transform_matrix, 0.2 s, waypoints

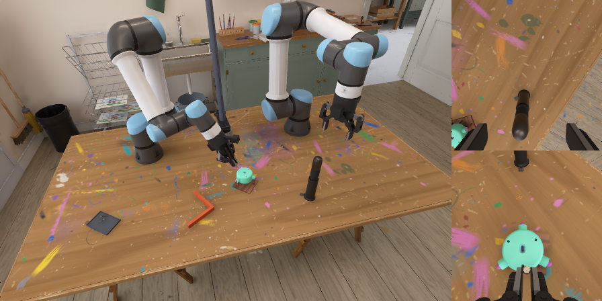R 372 -30 131, 25 44 -86, 83 -56 -5, 8. L 520 324 313, -2 0 -100, 87 50 -1, 82. Camera 1172 -192 853, -77 13 -63, 21 98 -6
right matrix: 0.507 0.825 0.249 0.372 0.697 -0.562 0.445 -0.030 0.507 -0.052 -0.860 0.131; gripper: 0.008
left matrix: -0.499 0.866 -0.017 0.520 0.866 0.499 0.005 0.324 0.013 -0.012 -1.000 0.313; gripper: 0.082

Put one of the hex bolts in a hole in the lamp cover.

right matrix: 0.461 0.854 0.241 0.368 0.727 -0.519 0.450 -0.022 0.510 -0.033 -0.860 0.121; gripper: 0.006
left matrix: -0.500 0.866 -0.017 0.520 0.866 0.500 0.003 0.325 0.011 -0.013 -1.000 0.313
